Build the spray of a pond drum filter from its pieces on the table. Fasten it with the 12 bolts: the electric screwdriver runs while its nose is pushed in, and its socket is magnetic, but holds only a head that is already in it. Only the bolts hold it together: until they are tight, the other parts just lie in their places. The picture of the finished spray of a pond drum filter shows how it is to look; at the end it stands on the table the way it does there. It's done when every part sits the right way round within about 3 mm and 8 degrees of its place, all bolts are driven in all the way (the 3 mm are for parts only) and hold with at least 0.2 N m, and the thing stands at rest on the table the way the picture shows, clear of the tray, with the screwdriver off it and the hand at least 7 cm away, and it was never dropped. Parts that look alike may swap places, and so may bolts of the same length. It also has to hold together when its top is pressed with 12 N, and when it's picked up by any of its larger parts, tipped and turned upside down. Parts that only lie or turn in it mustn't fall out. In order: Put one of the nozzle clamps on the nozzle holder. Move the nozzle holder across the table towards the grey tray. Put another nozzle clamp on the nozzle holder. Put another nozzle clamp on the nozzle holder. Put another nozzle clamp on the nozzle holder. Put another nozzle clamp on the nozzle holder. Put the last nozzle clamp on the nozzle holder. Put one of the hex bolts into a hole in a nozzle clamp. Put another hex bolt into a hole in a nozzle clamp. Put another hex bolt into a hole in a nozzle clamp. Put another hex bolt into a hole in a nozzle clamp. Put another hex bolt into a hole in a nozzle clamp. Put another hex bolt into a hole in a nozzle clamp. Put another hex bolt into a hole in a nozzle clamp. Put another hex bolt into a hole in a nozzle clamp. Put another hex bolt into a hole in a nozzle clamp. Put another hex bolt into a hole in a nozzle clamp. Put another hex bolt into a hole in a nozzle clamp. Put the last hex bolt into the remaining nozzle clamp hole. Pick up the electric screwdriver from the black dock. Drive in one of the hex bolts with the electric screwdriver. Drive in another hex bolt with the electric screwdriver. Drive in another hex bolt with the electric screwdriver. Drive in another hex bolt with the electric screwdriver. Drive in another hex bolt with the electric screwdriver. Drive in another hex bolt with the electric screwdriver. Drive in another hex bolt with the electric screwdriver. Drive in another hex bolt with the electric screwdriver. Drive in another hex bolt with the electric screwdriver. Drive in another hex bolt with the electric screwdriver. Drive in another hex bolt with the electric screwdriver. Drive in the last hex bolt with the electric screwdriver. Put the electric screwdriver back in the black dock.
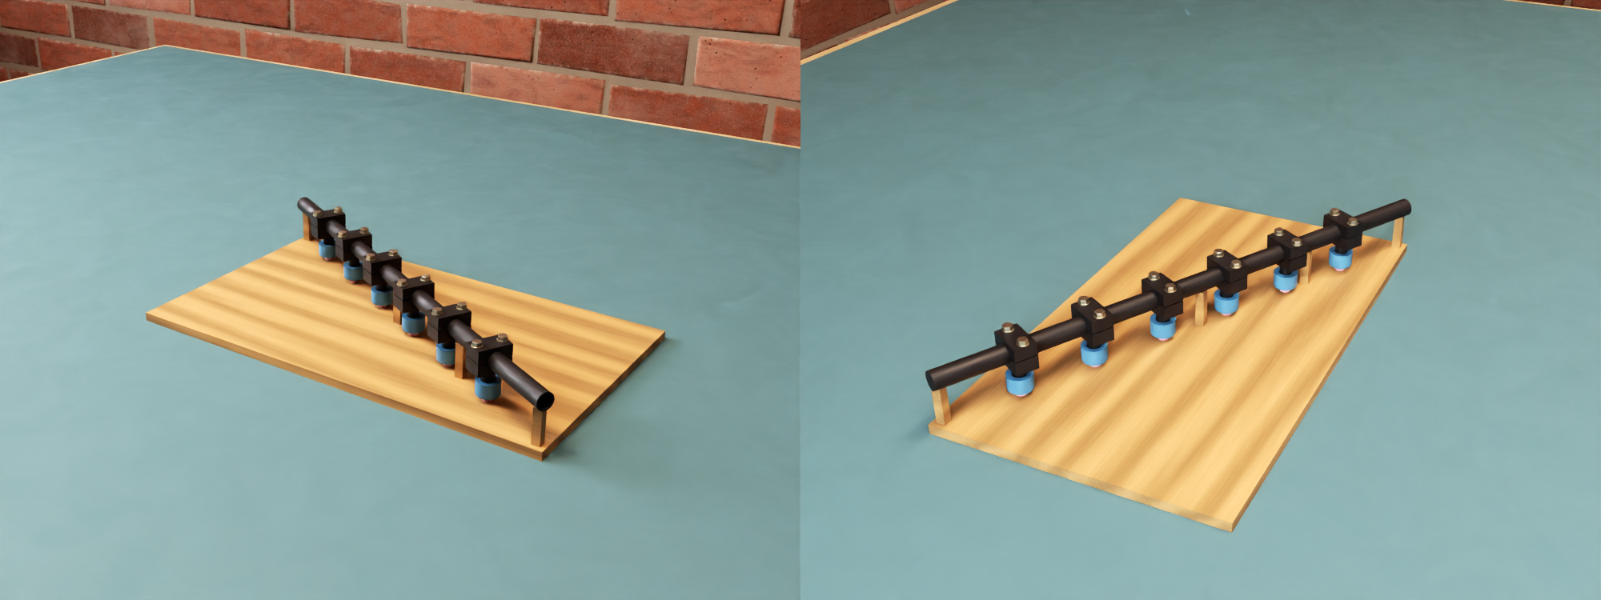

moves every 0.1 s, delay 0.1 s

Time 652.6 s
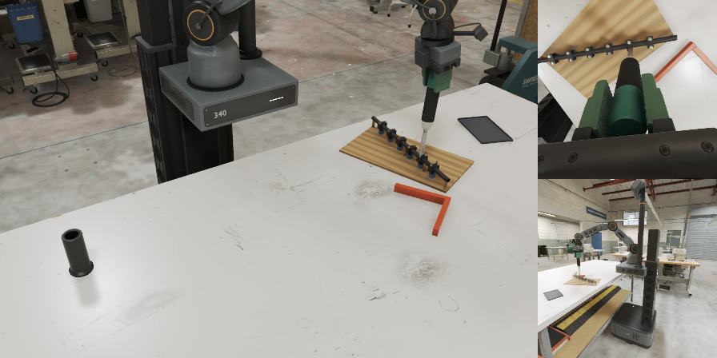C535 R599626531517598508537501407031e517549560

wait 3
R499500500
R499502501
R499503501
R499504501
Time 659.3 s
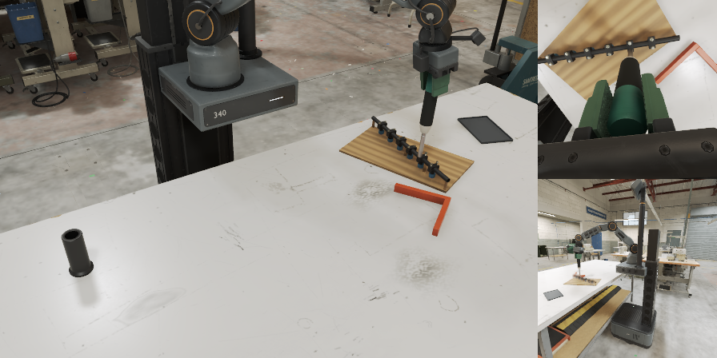C535 R598629532517598507537500407031e517550560

hold
hold
R500505500
hold
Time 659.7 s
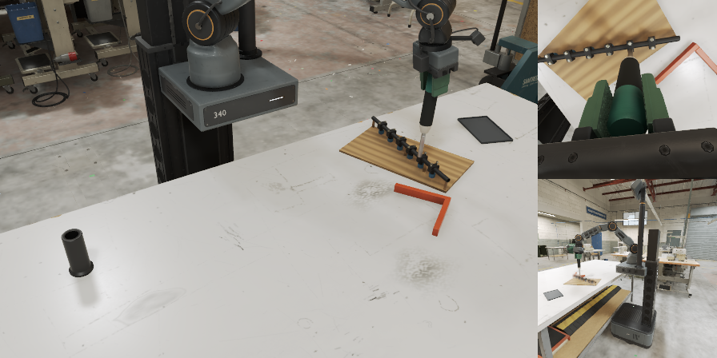C535 R598629532517598507538500408031e518550561

hold
hold
hold
hold
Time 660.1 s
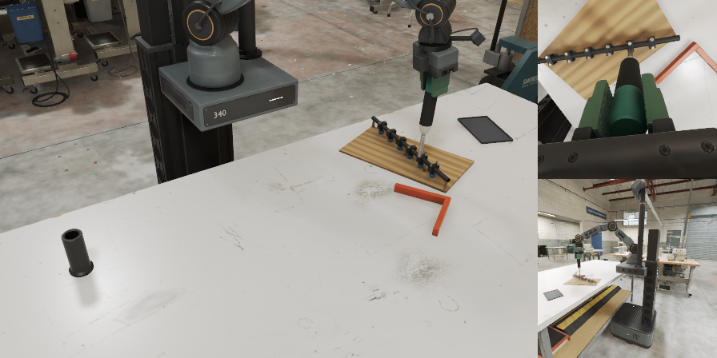C535 R598629532517598507537500407031e517550561

hold
hold
hold
hold
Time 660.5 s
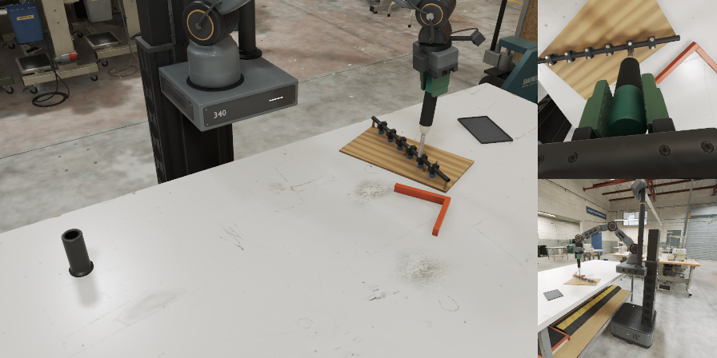C535 R598629532517598507537500407031e517550561

hold
hold
R500503500
R500502500
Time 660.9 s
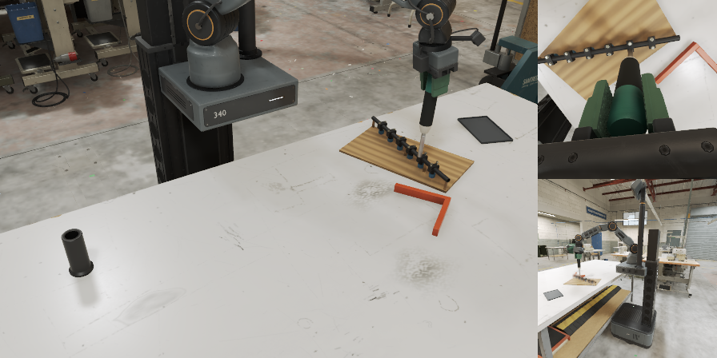C535 R598629532517598507537500407031e517550561

R500500499
R500500498501500500500
R499501492505500499500
R497502484510500498500
